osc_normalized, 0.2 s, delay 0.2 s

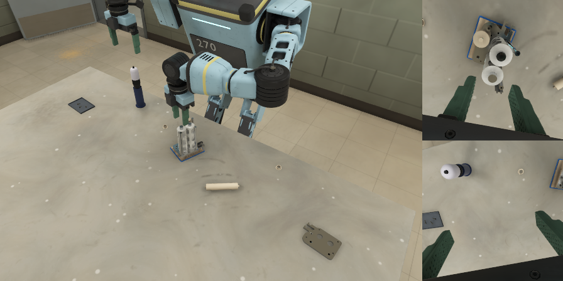R 357 -243 361, 0 0 -100, 0 100 0, 110. L 411 54 185, 1 0 -100, 24 97 0, 45. Base. Camera 1040 637 853, -60 -43 -67, -58 81 0

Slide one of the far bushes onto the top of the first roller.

[0.000, 0.000, 0.000, 0.000, 0.000, 0.000, -1.00, 0.000, 0.000, 0.000, 0.000, 0.000, 0.000, 0.18, 0.000, 0.000, 0.000]
